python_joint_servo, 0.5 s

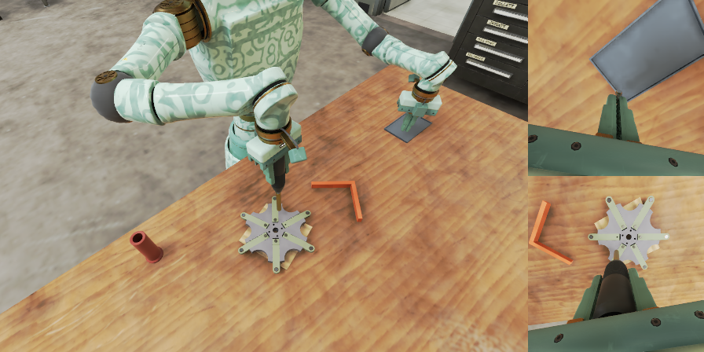R joints 100 54 -89 103 126 -111 82, 501 -279 222, 3 0 -100, 6 -100 0, 35. L joints 50 28 -33 81 94 -130 22, 540 254 54, -3 -8 -100, 78 62 -7, 3. Torso joints 294. Base. Camera 807 -522 712, -51 34 -79, 63 77 -7
right.servo_j([1.752, 0.942, -1.545, 1.796, 2.201, -1.936, 1.424])
right.gripper.move(0.035)
left.servo_j([0.866, 0.481, -0.578, 1.416, 1.645, -2.277, 0.376])
left.gripper.move(0.003)
torso.move(0.294)
base.move(0.000, 0.000, 0.000)

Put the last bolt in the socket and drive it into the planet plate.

right.servo_j([1.962, 0.719, -1.630, 1.861, 2.374, -1.956, 1.913])
right.gripper.move(0.025)
left.servo_j([0.935, 0.415, -0.621, 1.347, 1.986, -2.253, 1.018])
left.gripper.move(0.000)
